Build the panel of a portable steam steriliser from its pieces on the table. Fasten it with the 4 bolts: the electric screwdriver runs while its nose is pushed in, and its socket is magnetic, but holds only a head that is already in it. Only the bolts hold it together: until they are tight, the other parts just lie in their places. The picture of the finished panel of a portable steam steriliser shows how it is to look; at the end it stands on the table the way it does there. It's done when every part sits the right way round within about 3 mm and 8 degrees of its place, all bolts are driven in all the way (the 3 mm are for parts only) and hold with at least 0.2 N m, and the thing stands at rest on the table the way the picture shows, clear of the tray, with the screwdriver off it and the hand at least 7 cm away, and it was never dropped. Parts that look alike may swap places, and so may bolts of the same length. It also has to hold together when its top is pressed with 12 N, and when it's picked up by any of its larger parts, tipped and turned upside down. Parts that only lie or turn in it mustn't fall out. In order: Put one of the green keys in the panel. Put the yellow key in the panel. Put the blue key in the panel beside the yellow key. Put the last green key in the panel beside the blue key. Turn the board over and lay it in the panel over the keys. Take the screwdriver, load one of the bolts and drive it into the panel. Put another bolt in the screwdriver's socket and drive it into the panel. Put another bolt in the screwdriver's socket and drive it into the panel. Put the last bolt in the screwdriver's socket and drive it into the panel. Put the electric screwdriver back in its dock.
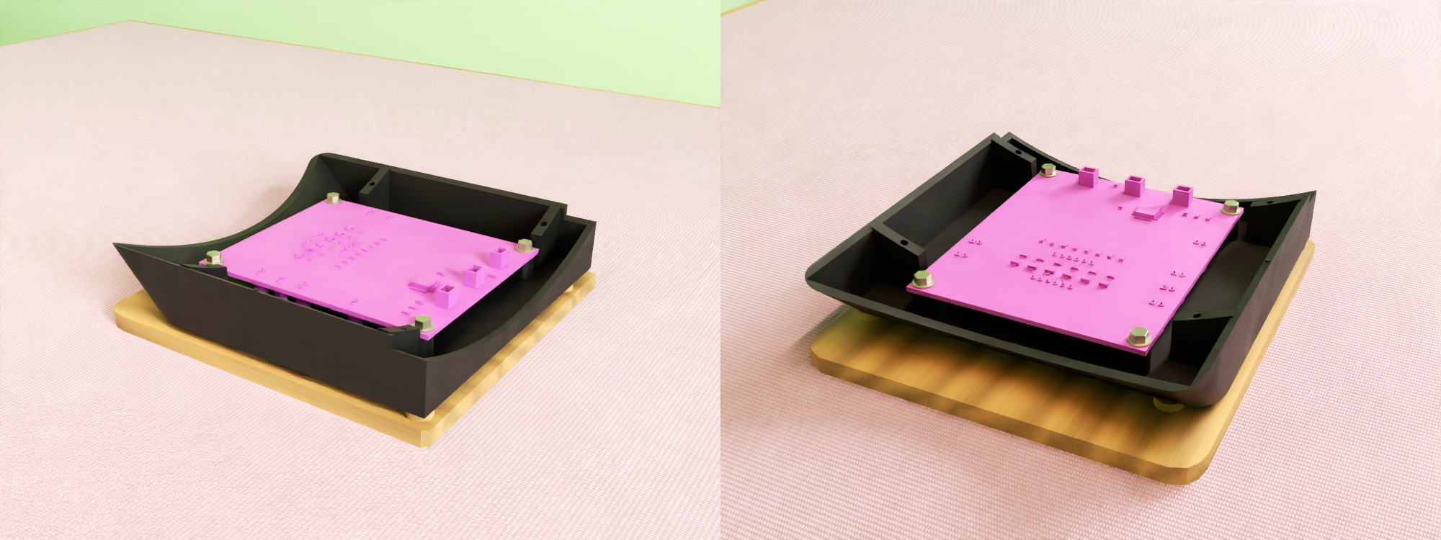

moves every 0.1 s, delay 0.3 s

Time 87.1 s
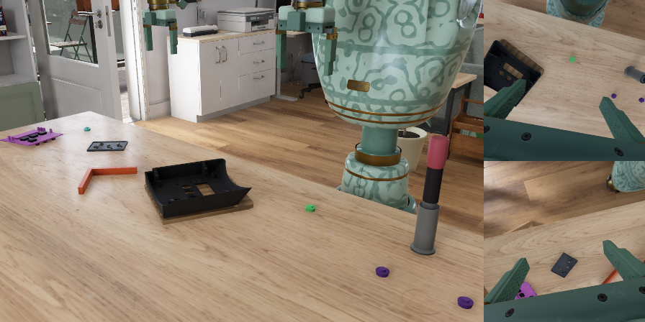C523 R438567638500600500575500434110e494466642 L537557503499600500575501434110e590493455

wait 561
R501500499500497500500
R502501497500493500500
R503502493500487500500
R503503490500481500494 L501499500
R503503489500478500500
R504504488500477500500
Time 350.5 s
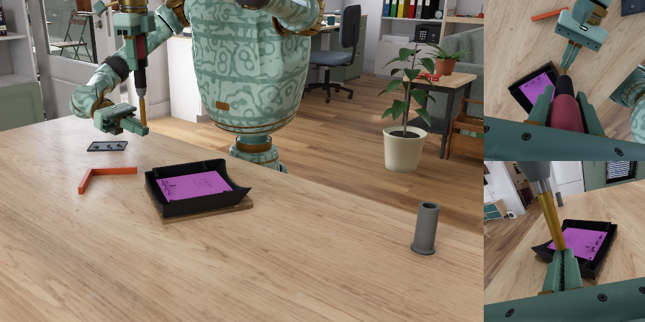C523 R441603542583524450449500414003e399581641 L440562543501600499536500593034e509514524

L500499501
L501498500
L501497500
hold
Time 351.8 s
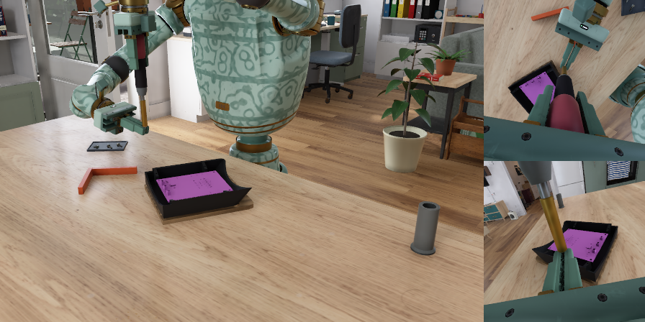C523 R441602543584522450449500414003e399581641 L440562543501600499536501593034e510514524

hold
hold
hold
hold
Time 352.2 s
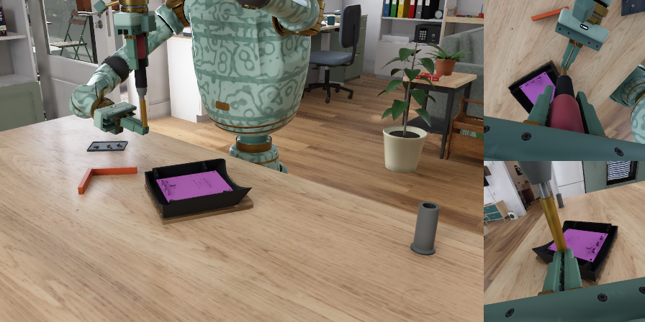C523 R441602543584523450449500414003e399581641 L440562543501600499536501593034e510514524

hold
hold
hold
hold
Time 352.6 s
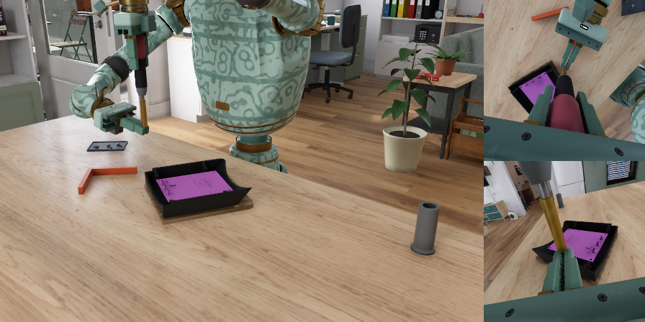C523 R441602543584523450449500414004e399581641 L440562543500600499536501593034e510514524

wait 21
R501500501500500500514
R501500501500500500508
hold
R500499500
hold
L501495500
R500499501 L503491499
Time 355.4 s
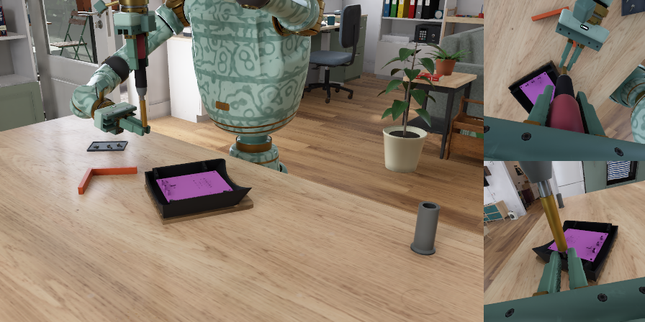C523 R441602543584523450449500414012e399582641 L440562543500600499536501593034e510514524

R496498503 L509491495
R492497507 L516495490
R486498512502500503500 L526502483
R481501518504500506500 L533509478
R477505526507501511500 L538513476
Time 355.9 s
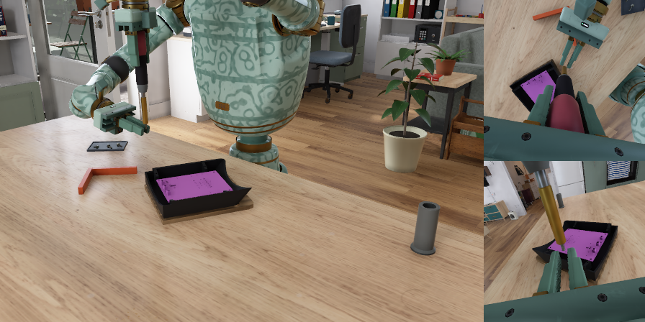C523 R441602543584523450449500414012e398581642 L442559542500600499536501593034e511513523

R473509532511501515500 L542515476e543515485
R472512534513500517500e480474523 L542513478
R472514535513500519500 L541512477e543509492
R472519535514500520500 L539514475501500499500
